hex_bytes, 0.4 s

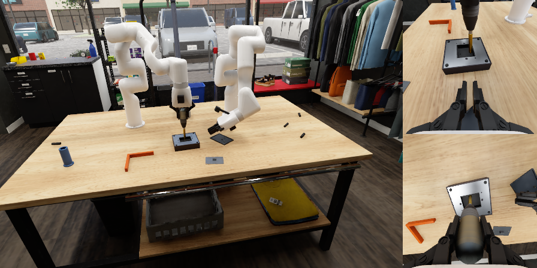R -115 458 1141, 0 100 0, 100 0 0, 36. L 42 560 1151, -87 49 -7, -8 0 100, 10. Camera 629, -2 45 89, 100 4 0

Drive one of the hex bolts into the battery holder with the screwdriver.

8017FF84A800800800FF679980B6956A7655931E33
